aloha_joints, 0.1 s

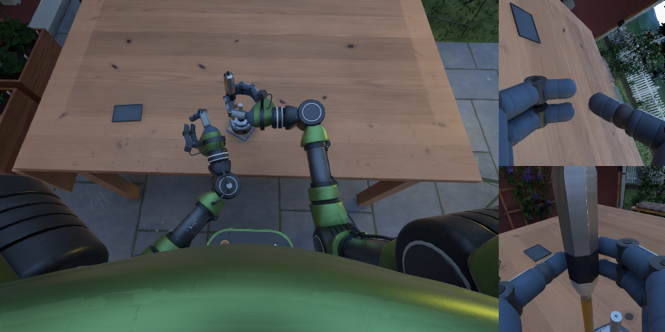R joints -11 1 105 83 -83 19, 539 68 242, 62 78 -10, 78 -62 1, 22, tips 0 -20 144, 12 20 146, -12 20 145. L joints -38 -21 111 -113 -57 -118, 472 197 195, 72 66 -21, 55 -35 76, 11, tips 0 15 130, 12 -13 130, -12 -13 130. Torso joints 606. Base. Camera 88 2 825, 36 1 -93, 3 -100 0
[-0.657, -0.368, 1.945, -1.975, -0.992, -2.067, 0.08, 0.000, 0.015, 0.130, 0.012, -0.013, 0.130, -0.012, -0.013, 0.130, -0.188, 0.010, 1.825, 1.444, -1.440, 0.337, 0.18, 0.000, -0.020, 0.144, 0.012, 0.020, 0.146, -0.012, 0.020, 0.145, 0.606, 0.000, 0.000, 0.000]

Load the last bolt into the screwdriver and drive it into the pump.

[-0.654, -0.408, 1.992, -1.975, -0.984, -2.071, 0.09, 0.000, 0.014, 0.130, 0.012, -0.013, 0.130, -0.012, -0.013, 0.130, -0.176, -0.002, 1.811, 1.451, -1.451, 0.310, 0.06, 0.000, 0.004, 0.134, 0.012, -0.001, 0.137, -0.012, 0.000, 0.138, 0.606, 0.000, 0.000, 0.000]
